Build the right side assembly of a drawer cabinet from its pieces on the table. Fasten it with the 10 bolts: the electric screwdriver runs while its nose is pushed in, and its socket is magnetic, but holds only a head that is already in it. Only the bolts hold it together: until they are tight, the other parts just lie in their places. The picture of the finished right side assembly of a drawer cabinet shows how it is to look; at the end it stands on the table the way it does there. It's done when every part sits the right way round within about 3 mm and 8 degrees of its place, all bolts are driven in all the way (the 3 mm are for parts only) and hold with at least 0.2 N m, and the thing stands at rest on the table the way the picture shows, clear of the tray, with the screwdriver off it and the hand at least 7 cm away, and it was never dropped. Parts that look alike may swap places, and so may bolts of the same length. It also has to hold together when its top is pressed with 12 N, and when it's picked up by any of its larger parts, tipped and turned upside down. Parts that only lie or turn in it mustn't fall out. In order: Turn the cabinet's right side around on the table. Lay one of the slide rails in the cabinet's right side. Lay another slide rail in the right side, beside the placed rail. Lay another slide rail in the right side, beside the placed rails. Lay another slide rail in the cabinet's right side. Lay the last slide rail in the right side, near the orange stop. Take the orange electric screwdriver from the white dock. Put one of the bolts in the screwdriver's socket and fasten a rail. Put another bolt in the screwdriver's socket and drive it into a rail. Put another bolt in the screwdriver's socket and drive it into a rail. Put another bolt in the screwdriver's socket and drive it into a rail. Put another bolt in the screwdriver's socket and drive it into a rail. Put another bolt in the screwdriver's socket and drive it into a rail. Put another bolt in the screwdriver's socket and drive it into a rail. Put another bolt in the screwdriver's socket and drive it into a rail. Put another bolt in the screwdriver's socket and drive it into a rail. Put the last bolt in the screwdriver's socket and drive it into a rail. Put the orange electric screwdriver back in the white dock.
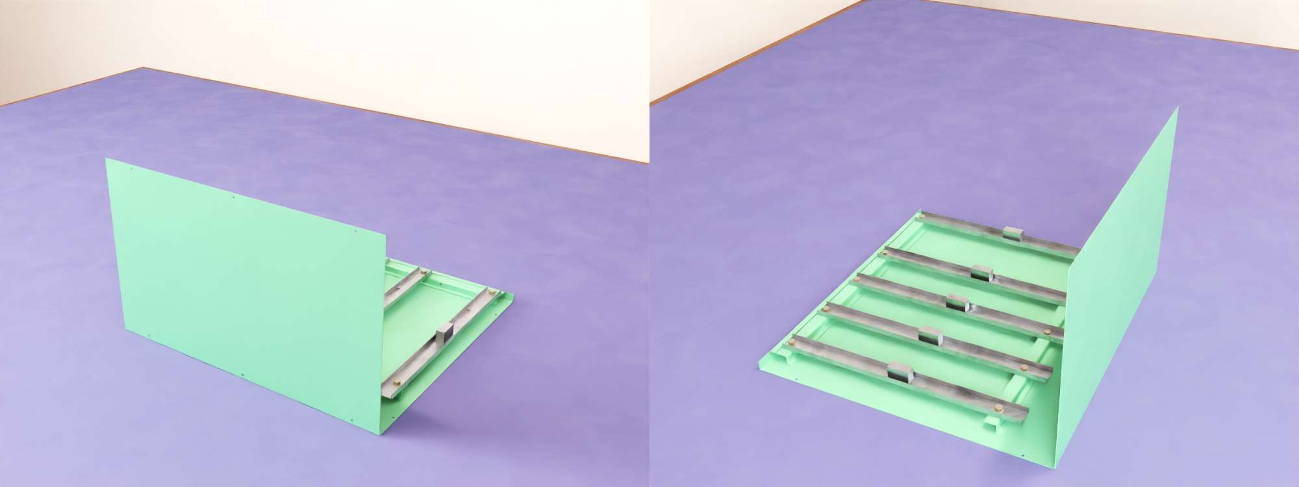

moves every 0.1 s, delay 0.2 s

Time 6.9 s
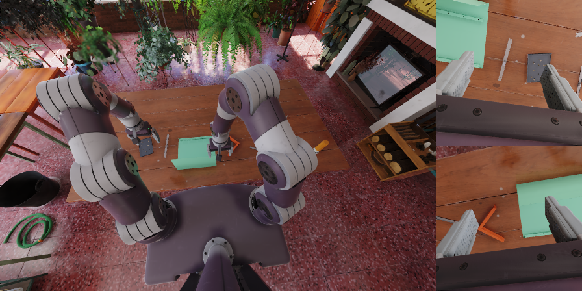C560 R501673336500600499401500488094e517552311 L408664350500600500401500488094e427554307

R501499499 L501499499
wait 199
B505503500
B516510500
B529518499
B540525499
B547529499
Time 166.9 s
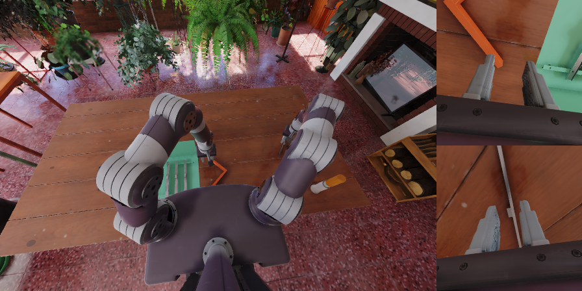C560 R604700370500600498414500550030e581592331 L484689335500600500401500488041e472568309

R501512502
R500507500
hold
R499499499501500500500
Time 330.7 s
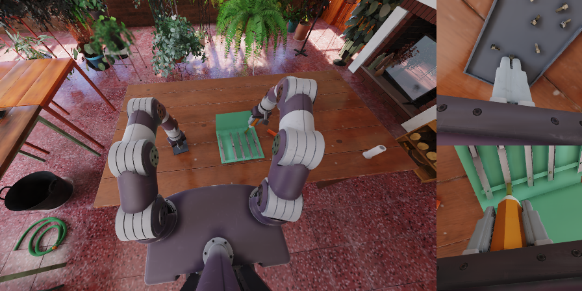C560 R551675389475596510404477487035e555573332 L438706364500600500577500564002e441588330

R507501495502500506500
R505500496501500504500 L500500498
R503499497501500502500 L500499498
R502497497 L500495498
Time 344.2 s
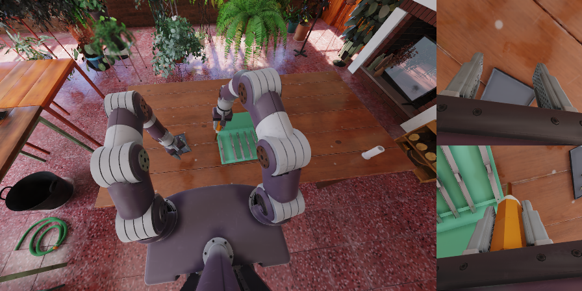C560 R500666378490599498401490488035e523565328 L447696349526597503412524459070e437576322

R503508516502500495500 L484498511505541513500
R501506506501500498500 L484498511503541512500
R501502501 L484497512502541510500
L485497512501541508500
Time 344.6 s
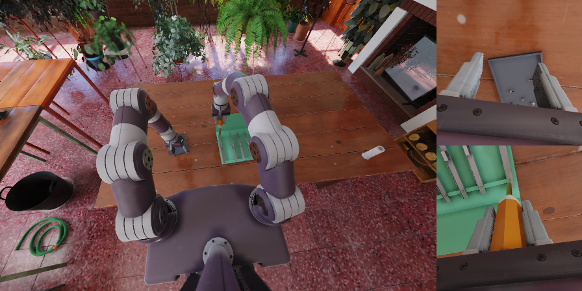C560 R502670386500600499401500488035e521572332 L440696354507600500402507519070e440575324

L485498511501541504500
L486498511500541502500
L486498511500540501500
L488498511500535500500
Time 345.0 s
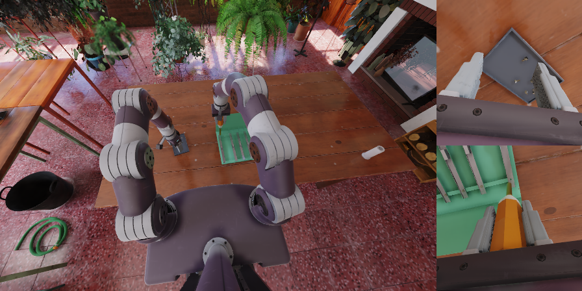C560 R502670386500600500401500488035e521572332 L434695360501600499431501572070e439577326

R500498499 L491498509500528500500
L494497506501518500500
L497498502501508501500
hold
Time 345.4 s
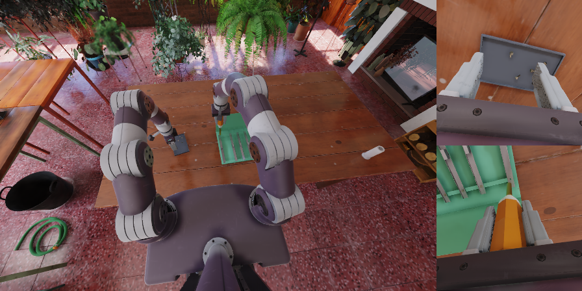C560 R502670386500600500401500488035e521572332 L429694364501600500467501594070e436579326

hold
hold
hold
hold
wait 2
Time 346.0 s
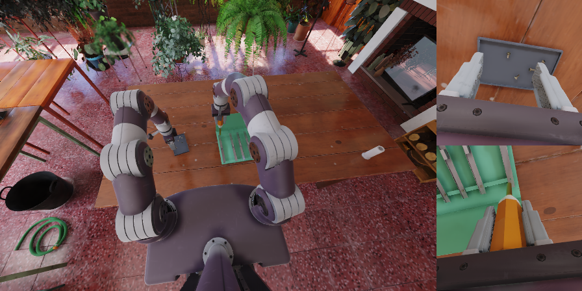C560 R502670386500600500401500488035e521572332 L429694364500600500468500595070e436579326

hold
hold
hold
hold
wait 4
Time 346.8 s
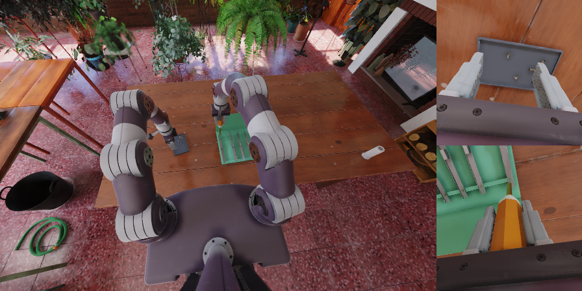C560 R502670386500600500401500488035e521572332 L429694364500600500468500595070e436579326

hold
hold
hold
hold
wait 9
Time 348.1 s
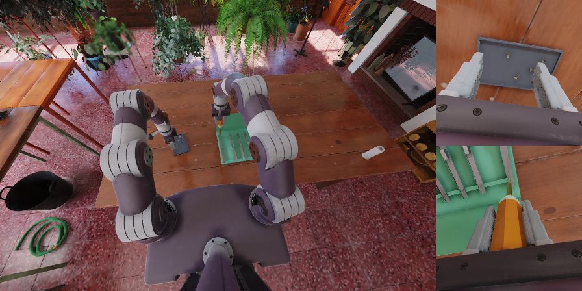C560 R502670386500600500401500488035e521572332 L429694364500600500468500595070e436579326

hold
hold
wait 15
R500499498 L502501499500499500460
R498501495 L506508501500498500460
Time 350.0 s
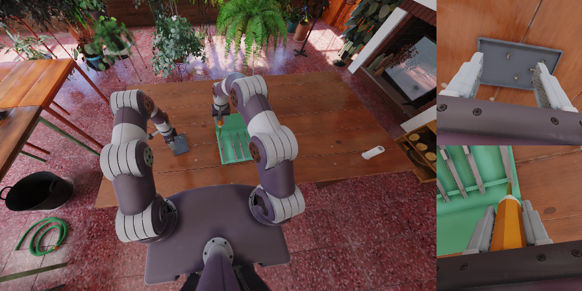C560 R502670386500600500401500488035e521572332 L429694364500600500468500595070e436579326

R497503494 L509515502500497500460
R499505496 L510518503501497500478
R501505498 L510518503501498499500
R501504500 L507515501500498499500
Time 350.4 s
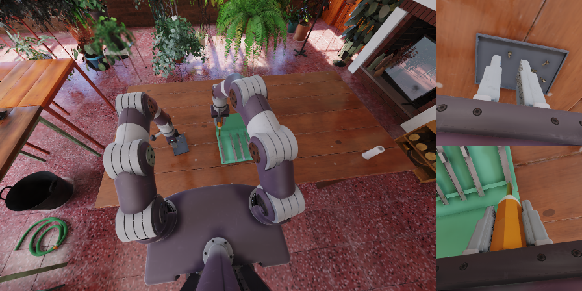C560 R501672385500600500401500488035e520572332 L432700365500600500464500593008e438583329

R500502500 L504512500
R500501499 L502509500
R500500498 L501508498
R501500498 L500506498
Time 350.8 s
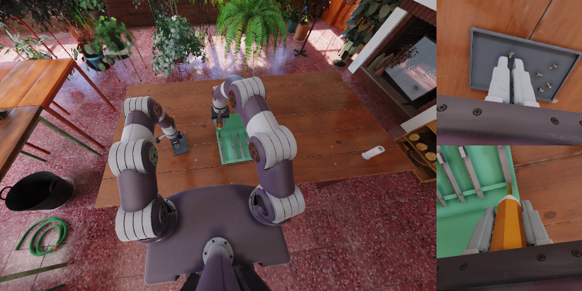C560 R501674385500600500401500488035e520574332 L434706366501600499462501593008e439589330

R501500499 L500504499
hold
hold
hold
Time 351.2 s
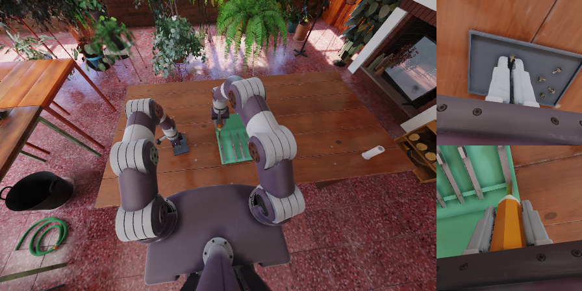C560 R501675385500600500401500488035e520574333 L434708366501600500462501593008e439590331

hold
hold
hold
hold
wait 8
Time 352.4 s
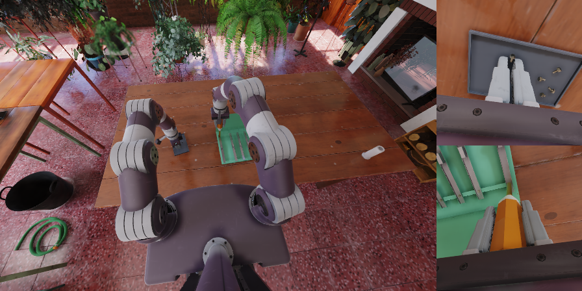C560 R501675385500600500401500488035e520574333 L434708366500600500462501593008e439590331

R501500500
R501502500
R500503500
R500504499
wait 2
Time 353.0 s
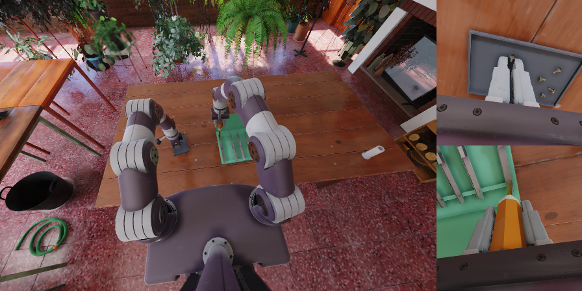C560 R501676385500600500401500488035e519575334 L434708366500600500462500593008e439591331

R501502499
hold
hold
R501503498
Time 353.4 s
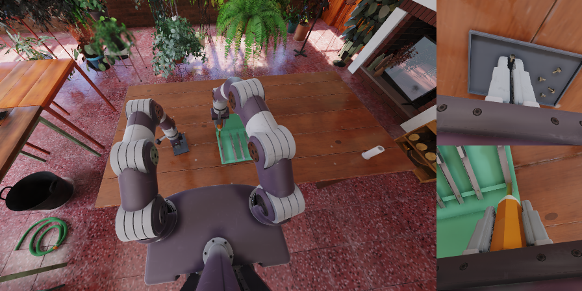C560 R501676385500600500401500488035e520575334 L434708366501600500462500593008e439591331

hold
hold
hold
hold
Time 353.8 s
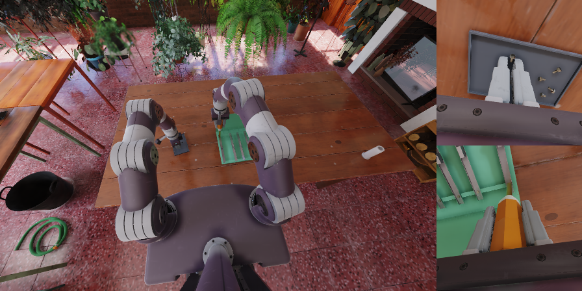C560 R501676385500600500401500488035e520575334 L434708366501600500462500593008e439591331

hold
hold
R501503499
hold
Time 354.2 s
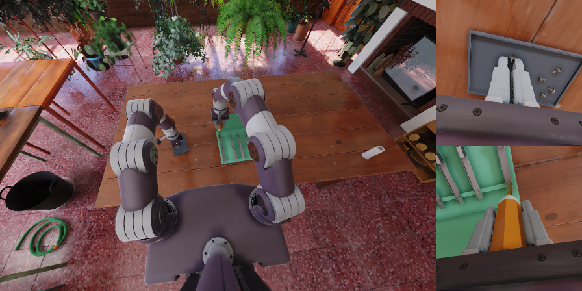C560 R501676385500600500401500488035e520575334 L434708366501600500462501593008e439591331

R500502499
hold
R500503498
hold
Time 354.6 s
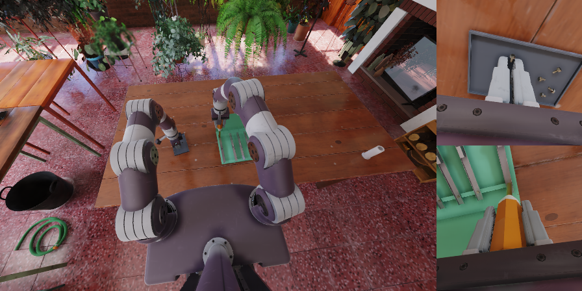C560 R501677385500600500401500488035e519576334 L434708366501600500462500593008e439591331

R501502498
hold
R502503498
hold
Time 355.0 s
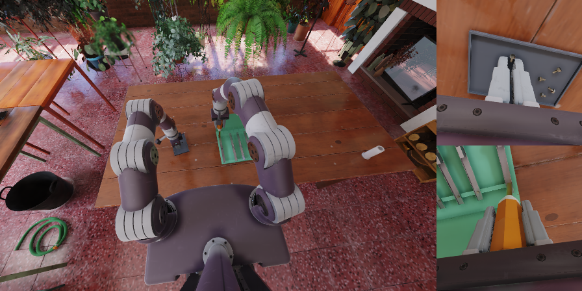C560 R501677385500600500401500488035e519576334 L434708366501600500462501593008e439591331

R502502499
R501502499
R501503499
R500503498
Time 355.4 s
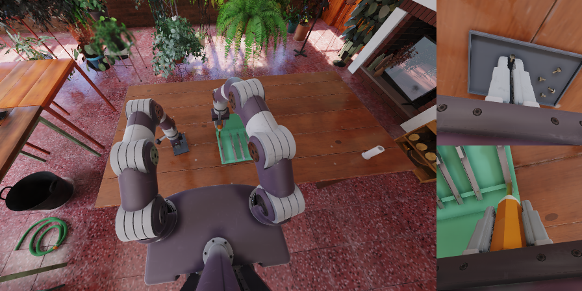C560 R501677385499600500401499488035e520576334 L434708366501600500462501593008e439591331

hold
hold
hold
hold
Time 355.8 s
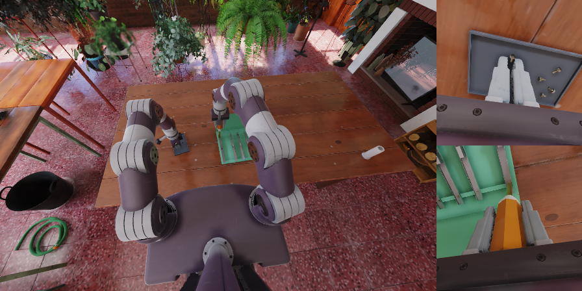C560 R501677385500600500401500488035e519576334 L434708366501600500462500593008e439591331

R501503499
hold
hold
hold
hold
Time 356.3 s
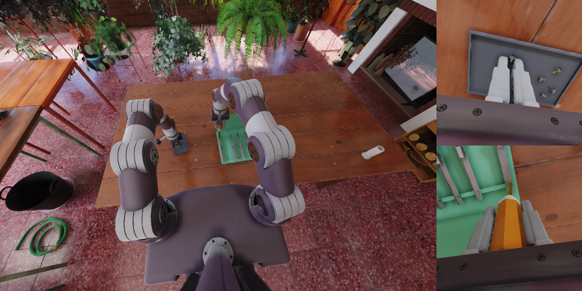C560 R501677385500600500401500488035e519576334 L434708366501600500462500593008e439591331

hold
hold
hold
hold
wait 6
